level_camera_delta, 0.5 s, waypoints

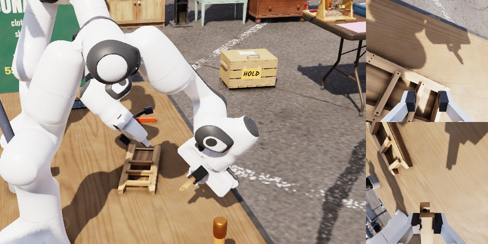R 53 817 1297, -54 79 27, 70 61 -38, 16. L -116 805 1506, 71 70 -2, 34 -37 -86, 28. Camera 940, 1 43 90, 100 -2 0

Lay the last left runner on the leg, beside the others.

R492438577528503564485 L540429451446465471500
